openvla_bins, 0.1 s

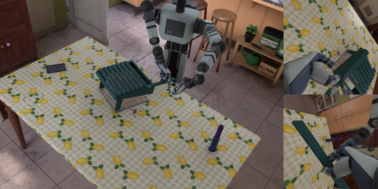R 143 -87 1874, -26 91 32, 80 39 -45, 22, tips 13 24 104, 20 59 105, 5 58 105, -9 36 47. L 176 -50 1794, -81 -30 50, 15 -94 -31, 31, tips 13 -18 104, 20 -61 105, 5 -61 105, -8 -34 55. Base. Camera 1449, 7 -72 -69

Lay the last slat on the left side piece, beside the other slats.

125 126 130 127 138 134 21 128 128 128 128 128 128 128 128 128 128 128 128 131 128 128 118 135 127 97 128 128 128 128 128 128 128 128 128 128 128 128 128 128 128
